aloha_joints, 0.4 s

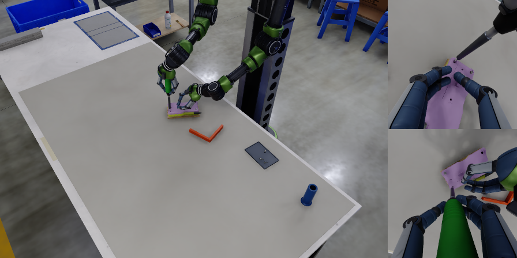R joints -30 24 66 -39 -87 -94, 578 -12 947, -1 1 -100, -58 82 1, 14, tips 0 -16 145, 12 15 146, -12 16 146. L joints -8 1 62 83 -56 31, 532 21 842, 58 -38 -72, -18 -92 34, 4, tips 0 11 146, 12 -10 147, -12 -10 146. Torso joints 797. Base. Camera 1246 1074 1995, -42 -55 -73, -79 61 0
[-0.147, 0.024, 1.088, 1.456, -0.979, 0.536, 0.03, 0.000, 0.011, 0.146, 0.012, -0.010, 0.147, -0.012, -0.010, 0.146, -0.523, 0.417, 1.150, -0.683, -1.514, -1.640, 0.11, 0.000, -0.016, 0.145, 0.012, 0.015, 0.146, -0.012, 0.016, 0.146, 0.797, 0.000, 0.000, 0.000]

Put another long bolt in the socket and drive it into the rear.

[-0.147, 0.024, 1.088, 1.456, -0.979, 0.535, 0.03, 0.000, 0.011, 0.146, 0.012, -0.010, 0.147, -0.012, -0.010, 0.146, -0.527, 0.412, 1.147, -0.683, -1.509, -1.631, 0.00, 0.000, 0.007, 0.134, 0.012, 0.000, 0.140, -0.012, -0.006, 0.136, 0.797, 0.000, 0.000, 0.000]
